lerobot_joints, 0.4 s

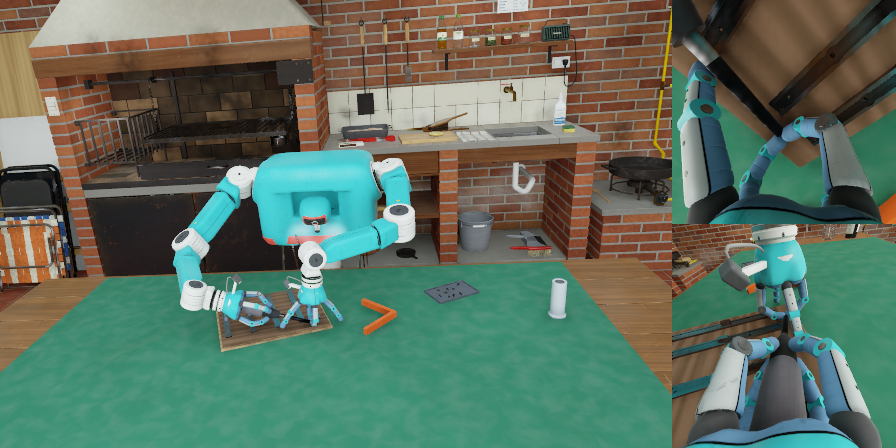R joints 55 34 -48 59 131 -70 51, 537 -85 823, -15 93 -33, 66 -16 -73, 22, tips 0 -17 123, 16 0 123, 0 19 122, -20 0 123. L joints 78 24 -73 72 -101 79 -94, 520 41 774, 3 -9 -100, -92 -39 0, 0, tips 0 6 111, 87 0 116, 0 -6 110, -87 0 116. Torso joints 361. Base. Camera 1813 335 1543, -93 -14 -33, -13 99 -7
{"right_j1.pos": 55.3, "right_j2.pos": 34.0, "right_j3.pos": -47.9, "right_j4.pos": 58.8, "right_j5.pos": 131.2, "right_j6.pos": -70.4, "right_j7.pos": 51.1, "right_grip.pos": 18, "right_thumb_x.pos": 0.0, "right_thumb_y.pos": -16.6, "right_thumb_z.pos": 122.9, "right_index_x.pos": 16.1, "right_index_y.pos": 0.0, "right_index_z.pos": 122.7, "right_middle_x.pos": 0.0, "right_middle_y.pos": 19.3, "right_middle_z.pos": 122.4, "right_ring_x.pos": -19.6, "right_ring_y.pos": 0.0, "right_ring_z.pos": 122.9, "left_j1.pos": 77.9, "left_j2.pos": 23.7, "left_j3.pos": -72.8, "left_j4.pos": 72.5, "left_j5.pos": -101.3, "left_j6.pos": 78.8, "left_j7.pos": -94.1, "left_grip.pos": 0, "left_thumb_x.pos": 0.0, "left_thumb_y.pos": 6.0, "left_thumb_z.pos": 110.5, "left_index_x.pos": 86.6, "left_index_y.pos": 0.0, "left_index_z.pos": 115.9, "left_middle_x.pos": 0.0, "left_middle_y.pos": -5.8, "left_middle_z.pos": 110.2, "left_ring_x.pos": -86.9, "left_ring_y.pos": 0.0, "left_ring_z.pos": 115.7, "t1.pos": 361.4, "forward.pos": 0.0, "left.pos": 0.0, "turn_left.pos": 0.0}

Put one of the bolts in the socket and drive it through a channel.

{"right_j1.pos": 55.3, "right_j2.pos": 32.5, "right_j3.pos": -44.5, "right_j4.pos": 56.2, "right_j5.pos": 128.1, "right_j6.pos": -74.1, "right_j7.pos": 31.7, "right_grip.pos": 6, "right_thumb_x.pos": -2.0, "right_thumb_y.pos": -0.5, "right_thumb_z.pos": 114.7, "right_index_x.pos": -3.0, "right_index_y.pos": 9.0, "right_index_z.pos": 112.6, "right_middle_x.pos": -8.0, "right_middle_y.pos": -11.8, "right_middle_z.pos": 101.3, "right_ring_x.pos": 13.3, "right_ring_y.pos": 8.0, "right_ring_z.pos": 99.9, "left_j1.pos": 77.9, "left_j2.pos": 23.6, "left_j3.pos": -72.8, "left_j4.pos": 72.3, "left_j5.pos": -101.3, "left_j6.pos": 78.8, "left_j7.pos": -94.1, "left_grip.pos": 0, "left_thumb_x.pos": 0.0, "left_thumb_y.pos": 4.6, "left_thumb_z.pos": 109.7, "left_index_x.pos": 86.3, "left_index_y.pos": 0.0, "left_index_z.pos": 116.1, "left_middle_x.pos": 0.0, "left_middle_y.pos": -3.7, "left_middle_z.pos": 109.0, "left_ring_x.pos": -86.1, "left_ring_y.pos": 0.0, "left_ring_z.pos": 116.5, "t1.pos": 361.4, "forward.pos": -0.2, "left.pos": 0.0, "turn_left.pos": 0.0}
